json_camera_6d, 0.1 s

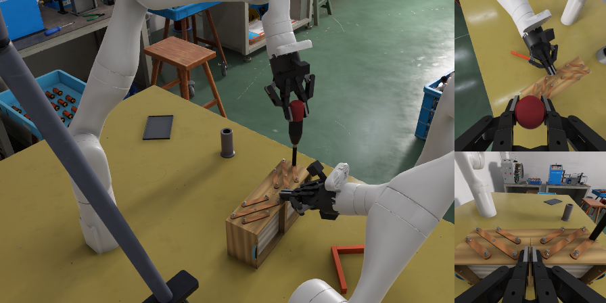R 156 109 1188, -75 0 66, 57 -51 65, 4. L 173 -104 1199, 24 96 14, -92 27 -29, 35. Camera 945, -4 -80 -60
{"right": {"position": [0.156, 0.109, 1.188], "rotation": [-0.340, -0.860, -0.381, 0.568, -0.511, 0.645], "gripper": 0.004}, "left": {"position": [0.173, -0.104, 1.199], "rotation": [0.320, 0.061, -0.946, -0.917, 0.271, -0.293], "gripper": 0.035}}

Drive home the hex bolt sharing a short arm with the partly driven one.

{"right": {"position": [0.156, 0.113, 1.190], "rotation": [-0.348, -0.860, -0.373, 0.568, -0.510, 0.646], "gripper": 0.007}, "left": {"position": [0.173, -0.105, 1.199], "rotation": [0.318, 0.062, -0.946, -0.917, 0.274, -0.290], "gripper": 0.021}}
